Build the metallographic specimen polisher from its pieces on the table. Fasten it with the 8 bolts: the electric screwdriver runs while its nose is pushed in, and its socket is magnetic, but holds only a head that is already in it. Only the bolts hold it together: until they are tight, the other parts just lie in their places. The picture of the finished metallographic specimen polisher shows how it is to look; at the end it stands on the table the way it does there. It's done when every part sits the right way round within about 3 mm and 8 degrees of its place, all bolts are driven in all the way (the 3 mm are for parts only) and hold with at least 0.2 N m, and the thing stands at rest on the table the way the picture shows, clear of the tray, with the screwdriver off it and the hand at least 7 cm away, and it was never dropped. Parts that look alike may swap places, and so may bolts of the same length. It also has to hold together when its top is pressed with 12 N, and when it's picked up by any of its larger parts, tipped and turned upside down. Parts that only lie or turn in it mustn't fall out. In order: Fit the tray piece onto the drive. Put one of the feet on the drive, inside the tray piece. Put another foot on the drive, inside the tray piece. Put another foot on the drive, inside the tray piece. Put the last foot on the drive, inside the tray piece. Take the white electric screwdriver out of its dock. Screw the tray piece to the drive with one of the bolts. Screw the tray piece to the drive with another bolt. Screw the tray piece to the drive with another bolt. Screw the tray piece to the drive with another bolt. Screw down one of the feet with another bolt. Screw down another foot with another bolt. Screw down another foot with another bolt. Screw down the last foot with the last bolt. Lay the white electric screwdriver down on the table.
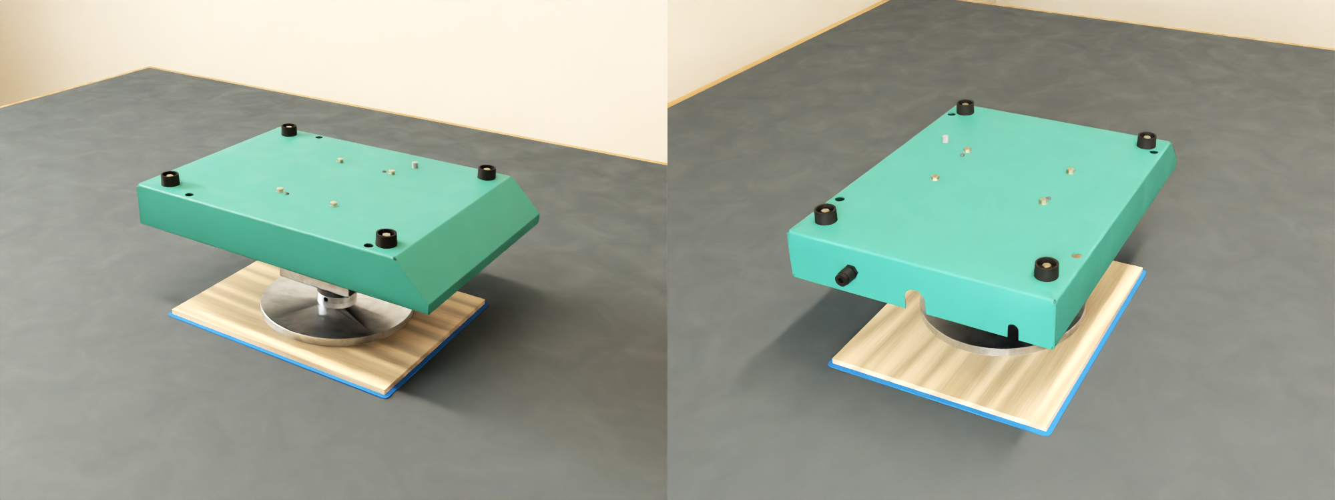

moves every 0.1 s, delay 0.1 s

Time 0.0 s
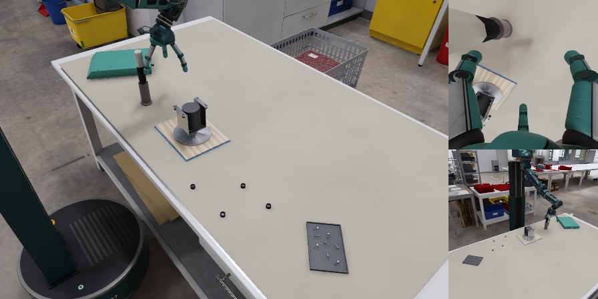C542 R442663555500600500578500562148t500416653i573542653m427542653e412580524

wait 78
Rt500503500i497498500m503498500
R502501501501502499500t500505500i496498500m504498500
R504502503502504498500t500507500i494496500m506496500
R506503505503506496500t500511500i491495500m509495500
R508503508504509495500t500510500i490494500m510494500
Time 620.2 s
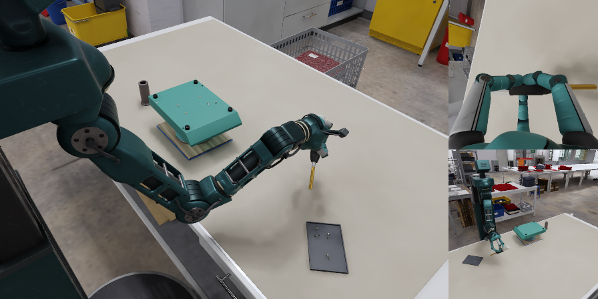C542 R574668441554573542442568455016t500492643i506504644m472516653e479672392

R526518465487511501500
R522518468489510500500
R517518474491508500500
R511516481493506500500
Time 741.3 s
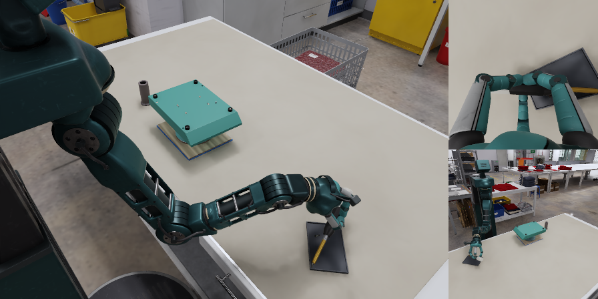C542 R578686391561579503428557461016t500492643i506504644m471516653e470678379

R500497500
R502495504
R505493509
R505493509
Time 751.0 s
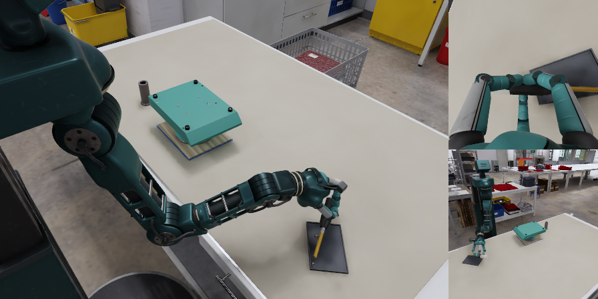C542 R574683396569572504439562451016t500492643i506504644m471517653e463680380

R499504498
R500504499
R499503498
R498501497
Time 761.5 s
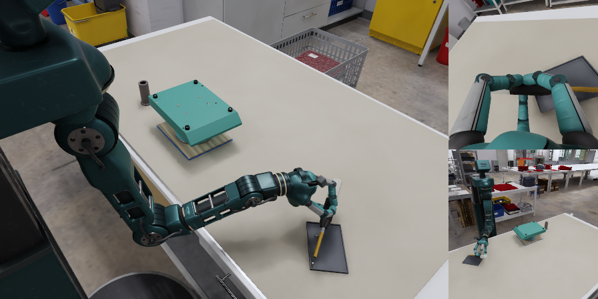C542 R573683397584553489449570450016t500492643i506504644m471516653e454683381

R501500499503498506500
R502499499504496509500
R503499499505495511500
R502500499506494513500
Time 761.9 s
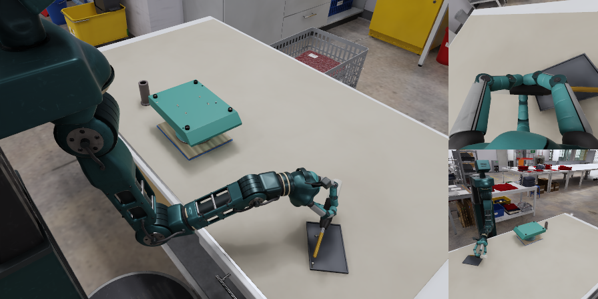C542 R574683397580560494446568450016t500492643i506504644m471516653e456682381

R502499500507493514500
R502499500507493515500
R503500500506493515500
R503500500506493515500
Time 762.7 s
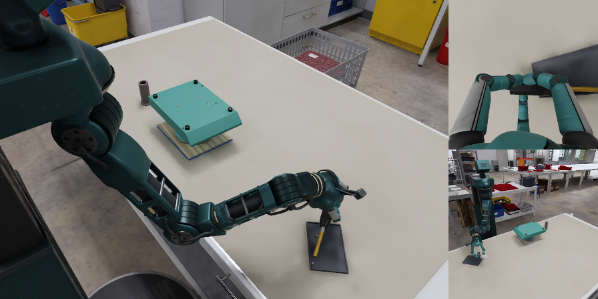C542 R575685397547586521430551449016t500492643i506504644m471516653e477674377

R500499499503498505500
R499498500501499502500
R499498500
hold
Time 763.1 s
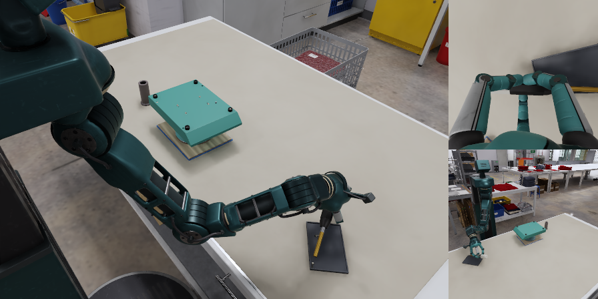C542 R575685397538589526428546448016t500492643i506504644m471516653e482672376

hold
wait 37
R499500498
R498501495
R498502494
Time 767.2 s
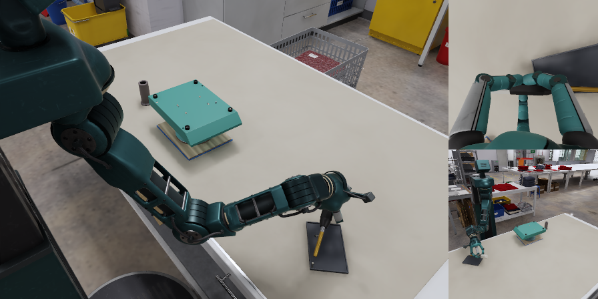C542 R575685397538589526428546448016t500492643i506504644m471516653e481672376

R498503495
R499504497
R500504499
R499502499
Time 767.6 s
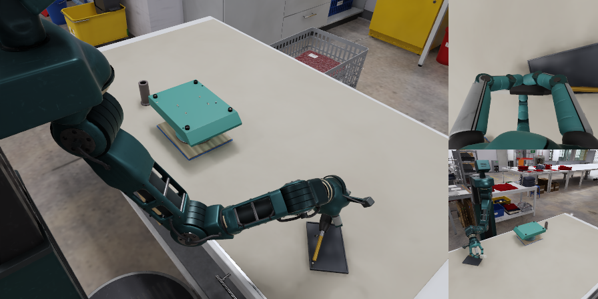C542 R574686395538589526428546448016t500492643i506504644m471516653e480672375

R499500498
R499499497
R499499498
R499499499
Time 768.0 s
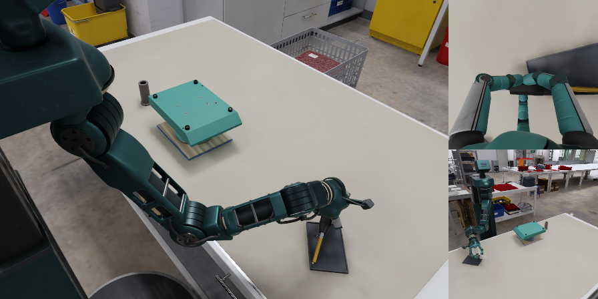C542 R574687394538589526428546448016t500492643i506504644m471516653e480673375

R499498498
hold
R499498498
hold
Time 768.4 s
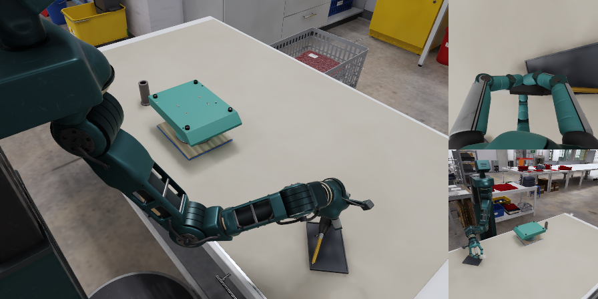C542 R574687394538589526428546448016t500492643i506504644m471516653e480673374

hold
R499499499
R499498499
R500497500
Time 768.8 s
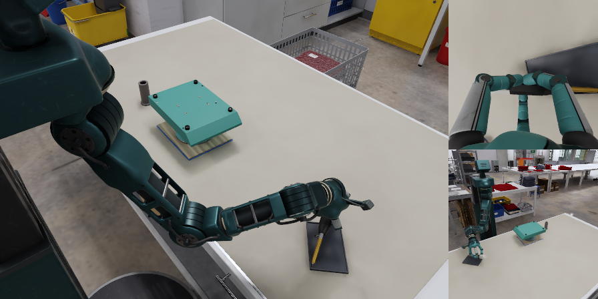C542 R574687394538589526428546448016t500492643i506504644m471516653e480673374

R501496501499500499500
R500496503498502495500
R499495505496504491500
R499495506495505489500
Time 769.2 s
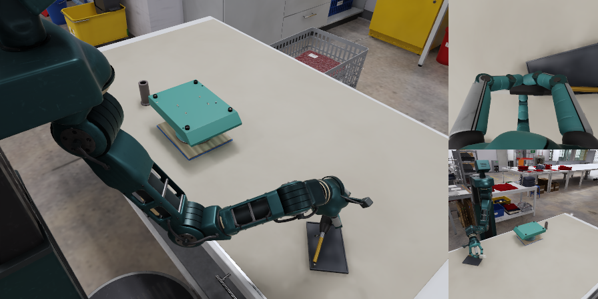C542 R574686394543587523429549449016t500492643i506504644m471516653e479673375

R499495505494506488500
R499496505495506488500
R499497505496505490500
R499498503497502494500
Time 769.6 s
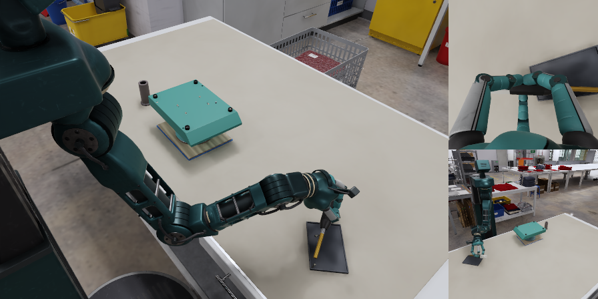C542 R575684396560579512434557451016t500492643i506504644m471516653e471677378

hold
hold
hold
hold
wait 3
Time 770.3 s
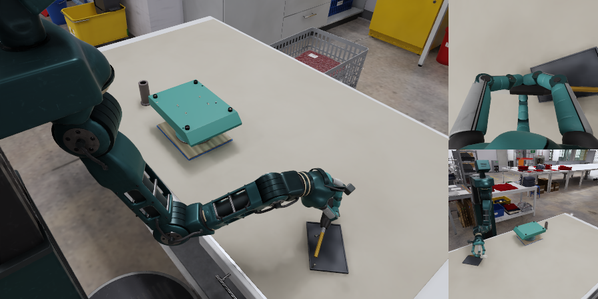C542 R575684397562578510436558450016t500492643i506504644m471516653e468678379

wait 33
R500498500
R500496500
R500494500500501500500
R500492498
R500490495500501500500
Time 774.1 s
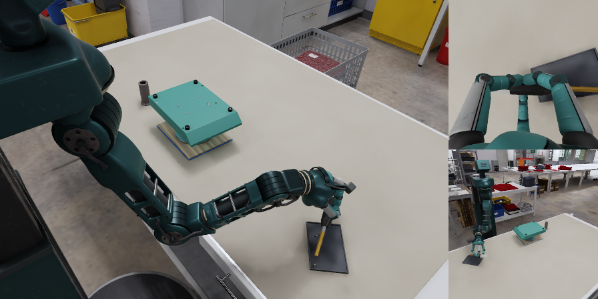C542 R575682397562578510435558450016t500492643i506504644m471516653e469678379

R500488489500503500500
R500487482500504500500
R500488473500506500500
R499490465500508500500
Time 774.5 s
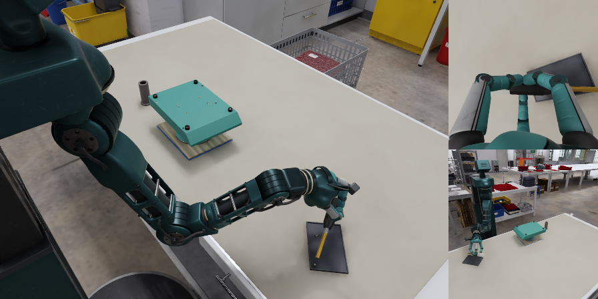C542 R575677391563577507433558453016t500492643i506504644m471516653e470677378

R498493459500509500500
R497495455500509500500
R497496453500510500500
R497496453500510500500
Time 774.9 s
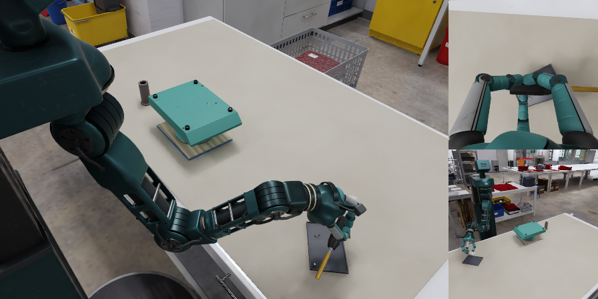C542 R574675372563577499428558463016t500492643i506504644m471516653e471677374

R498495455500510500500
R498494458500509500500
R498495465499508500500
R498495472499506500500
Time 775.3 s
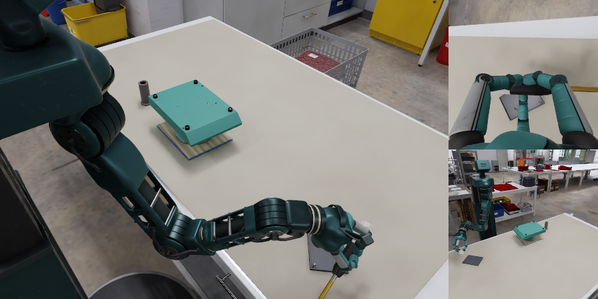C542 R574673353563577490423559474016t500492643i506504644m471516653e471677369

R498496481500504500500
R498497488500503500500
R499499494
hold
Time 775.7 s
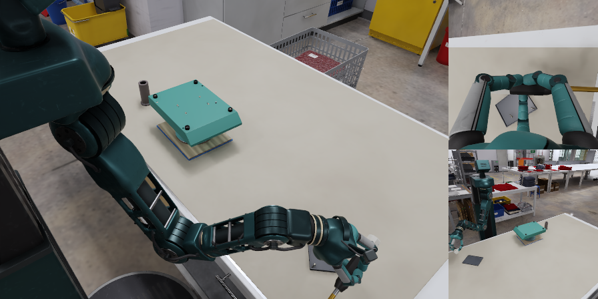C542 R573672345562577486422558478016t500492643i506504644m471516653e472676366

hold
hold
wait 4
R500499502 B500500505
R500499508500499500500 B500500516
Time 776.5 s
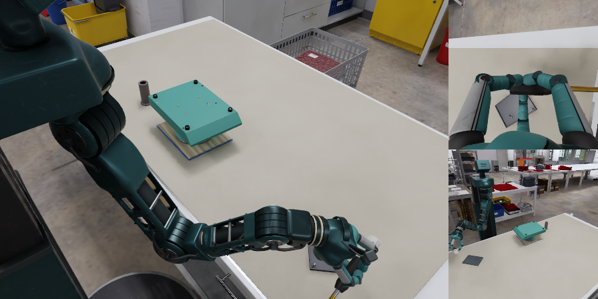C542 R573672345562577486422558478016t500492643i506504644m471516653e472676366

R501498518500497500500 B500500531
R502498527500495500500 B500500544
R501499531500494500500 B500500556
R499499528500494500500 B500500564
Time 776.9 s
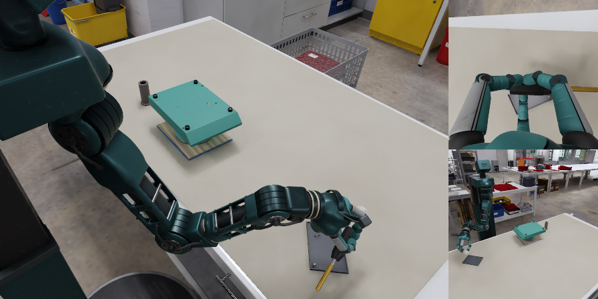C542 R575672369563577496426558466016t500492643i506504644m471516653e472676372

R497499524500495500500 B500500570
R496499518500497500500 B500500573
R497499511500498500500 B500500572
B500500568
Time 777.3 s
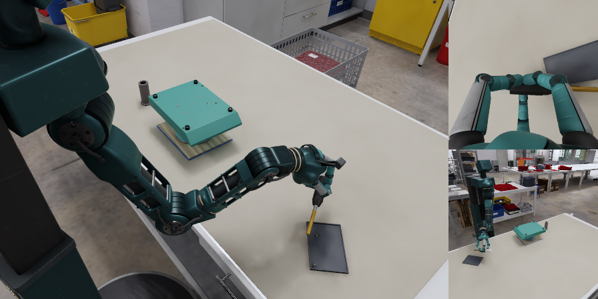C542 R567672411562577513438558447016t500492643i506504644m471516653e468676385

R500499497 B500500562
R503499490501502501500 B500500554
R506499484500503501500 B500500543
R509498480500504500500 B500500529
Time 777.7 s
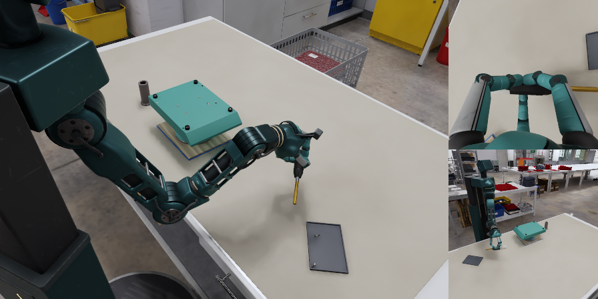C542 R558672435558578524448558438016t500492643i506504644m471516653e464676394

R512499475500505500500 B500500515
R513499472500506500500
R511499474500505500500
R508499482500504500500
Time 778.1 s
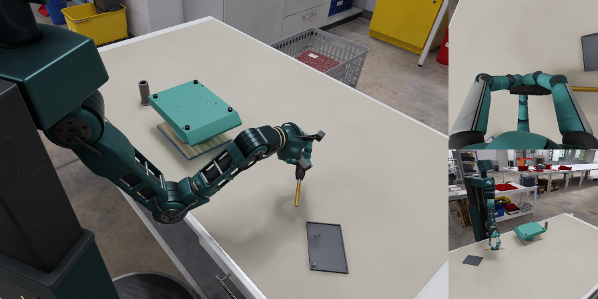C542 R560672430559578521446558439016t500492643i506504644m471516653e464676394

R504499490
hold
hold
hold
hold
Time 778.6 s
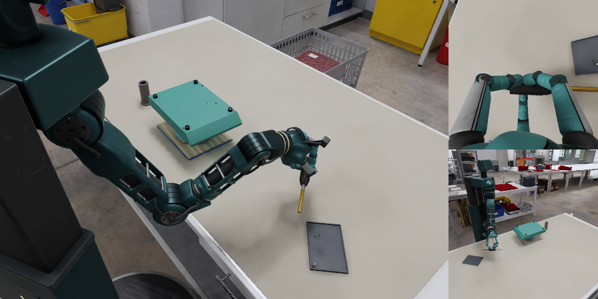C542 R562672426560578520444558441016t500492643i506504644m471516653e465676392

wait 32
R500499499
R503500495501501501500
R508502490502503503500
R514504482503505505500
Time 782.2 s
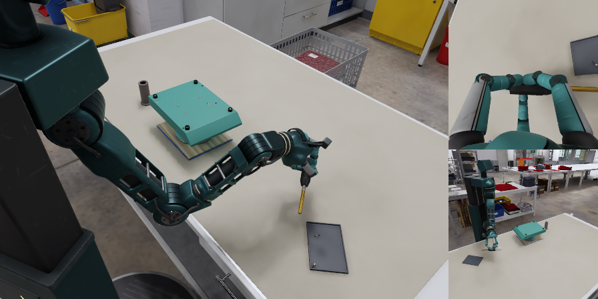C542 R563673424559578520443558442016t500492643i506504644m471516653e465675392

R519505474503507507500
R524505466505510509500
R528505461506511510500
R528505458506512511500
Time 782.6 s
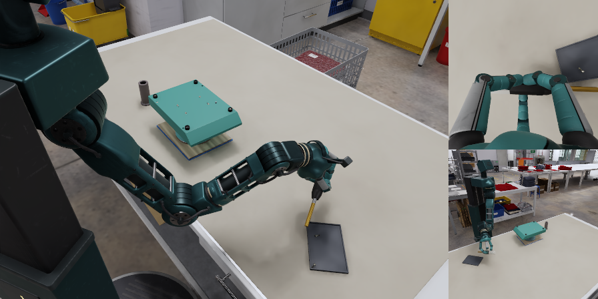C542 R572676412552584518430554453016t500492643i506504644m471516653e472672389

R527506457507512511500
R523508461506511509500
R518510467505509507500
R511510476503507505500
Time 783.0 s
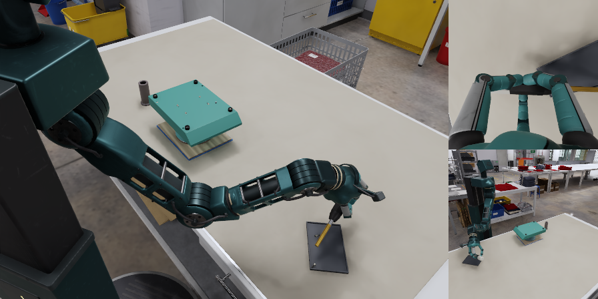C542 R583680395541589519416545471016t500492643i506504644m472516653e483664382

R506509484502505503500
R502508492
R500505497
R499503499
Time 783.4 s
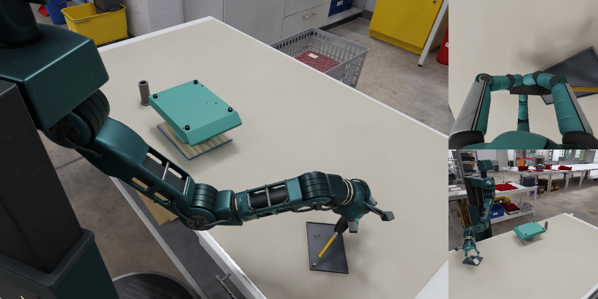C542 R586684389539590519413543477016t500492643i506504644m472516653e486662379

hold
R500499500
hold
R500498500500500501500
hold
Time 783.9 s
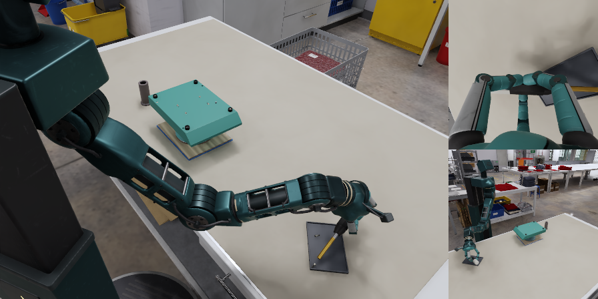C542 R586685389539590519413543477016t500492643i506504644m472516653e486662379

hold
R499499500
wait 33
R498499498
R497500497
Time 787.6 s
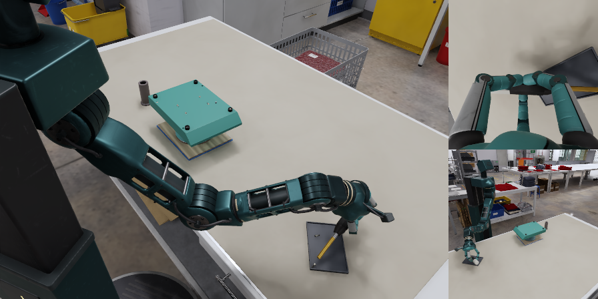C542 R586685389538590519412542477016t500492643i506504644m472516653e486662379

R496502496
R496503496
R498504498
R499504499
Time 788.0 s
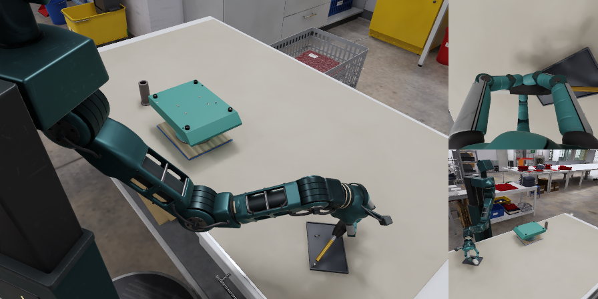C542 R585686387538590519412542477016t500492643i506504644m472516653e485663378

R499503499
hold
R498499498
hold
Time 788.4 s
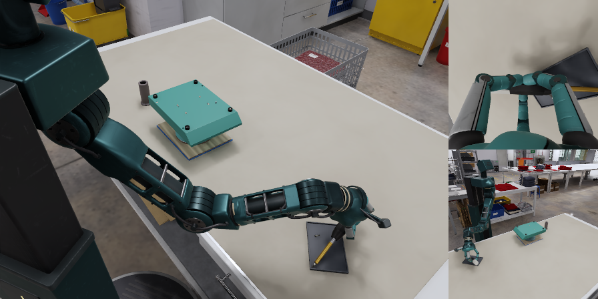C542 R584687387538590519412542477016t500492643i506504644m472516653e484663378

R498499499
R498498499
R498498498
hold
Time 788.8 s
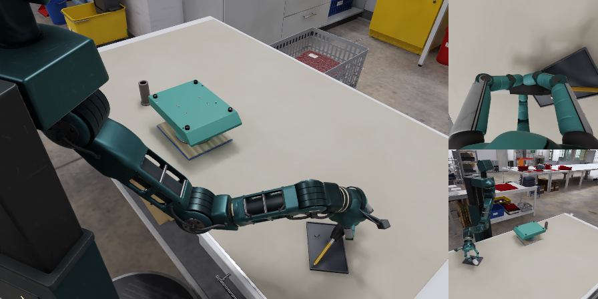C542 R584688386538590519412542477016t500492643i506504644m472516653e484664378

R499499498
R498499498
hold
R498499499
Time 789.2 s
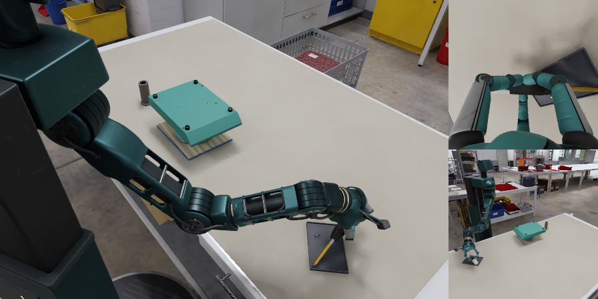C542 R584687386539590519412542477015t500492643i506504644m471516653e484664378

hold
R499499499
R500498500
R501496501499501499500
R501495503495503494500
R500494505490506490500
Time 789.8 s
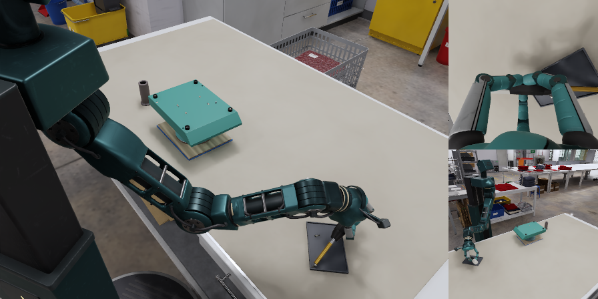C542 R584686386540590517413543478016t500492643i506504644m472516653e484664378

R499494506488507489500
R500494506488507488500
R501495505488507488500
R500496504489507489500
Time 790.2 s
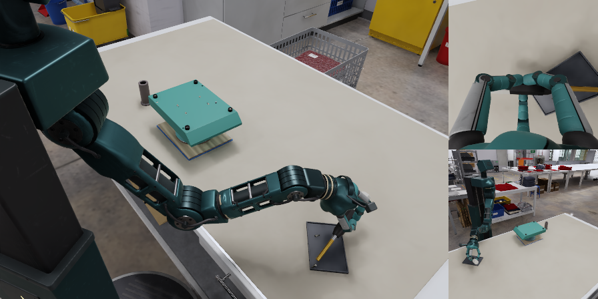C542 R585684387556583497419554478016t500492643i506504644m471516653e477669384

R500497502494504493500
R499499501498501498500
hold
R500499500
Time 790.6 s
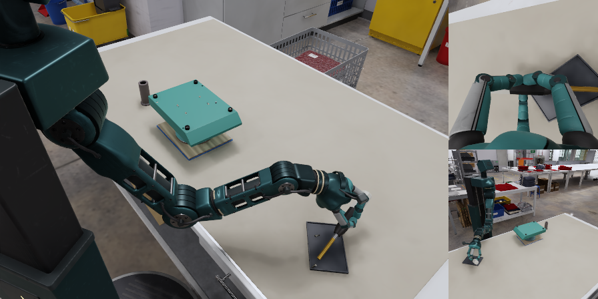C542 R585683388562577487422559477015t500492643i506504644m471516653e473671387

hold
hold
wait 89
R499497500
R500494500
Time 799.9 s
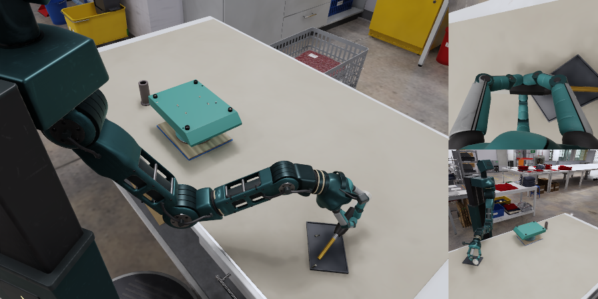C542 R585683388562577487422559477015t500492643i506504644m471516653e474671387

R500491501499500499500
R500488502498500499500
R498486504496500499500
R496483505493499499500
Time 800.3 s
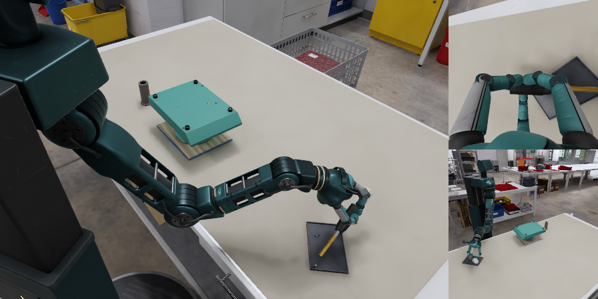C542 R585679388563576486423559476015t500492643i506504644m471516653e474671387

R494483506489499498500
R492481508486499496500
R489481508484500496500
R488480508482500496500
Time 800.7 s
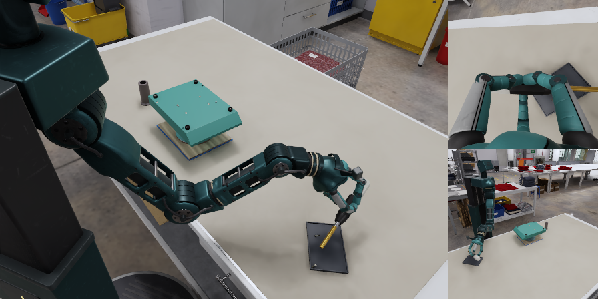C542 R583672391566570474426557464015t500492643i506504644m471516653e473671390

R487480508482500495500
R486481508482500495500
R485480509482500495500
R485480509482500495500
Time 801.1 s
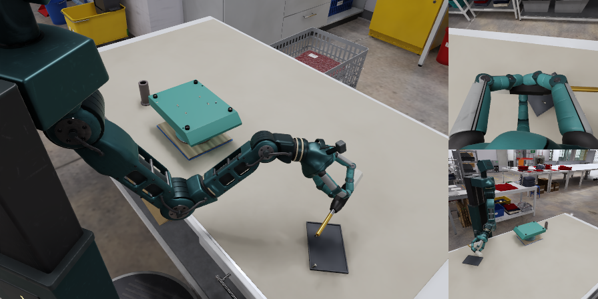C542 R577663394571555456430550449015t500492643i506504644m471516653e469673395

R485481509482500496500
R485480509482500496500
R484481509482500495500
R484481509482501495500
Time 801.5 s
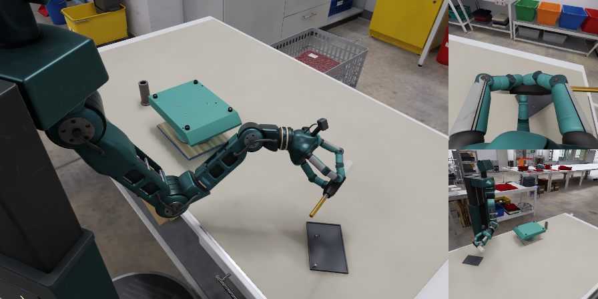C542 R571654398574536444433540437015t500492643i506504644m471516653e465675398

R484481510482501496500
R483480510482501496500
R483480510482501495500
R483479511482501495500
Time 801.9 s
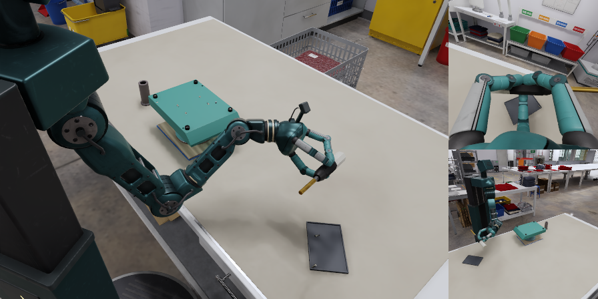C542 R563645402575514436435526429015t500492643i506503644m471516653e460677400

R483480511482501495500
R483481511482501495500
R483481511482501495500
R483482510482501495500
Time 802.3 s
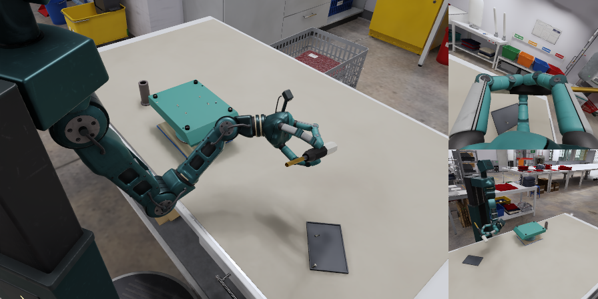C542 R556636406575490434435510425015t500492643i506503644m471516653e455678401

R483482511482501495500
R483482512483502495500
R482482512483502495500i488493491
R482482513482502495500
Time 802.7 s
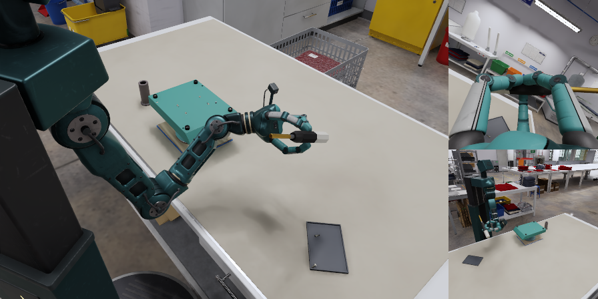C542 R548628412572468438434496425015t500492643i506503644m471516653e451680400

R482483512482502495500
R482483512482502495500
R482484513482503495500
R483484514483503494500
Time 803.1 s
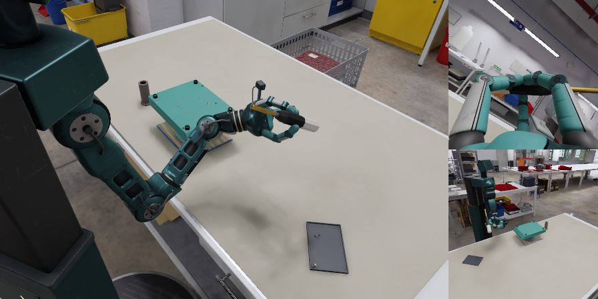C542 R540620417567447448430481431015t500492643i506503644m471516653e446681399

R483484514483502494500
R482484514482503494500
R481485514482503494500
R480485514483503494500
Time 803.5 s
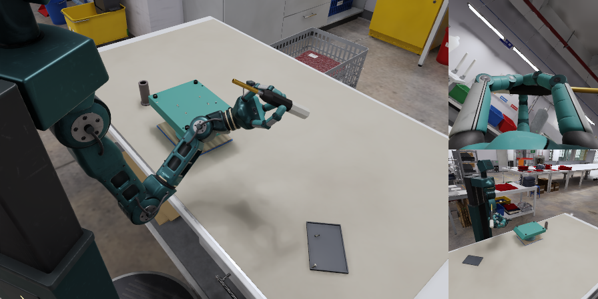C542 R532613424559429462425470441015t500492643i506503644m471516653e443682398

R480486514483503494500
R481488515483504494500
R481488515483504493500
R481489515483504493500
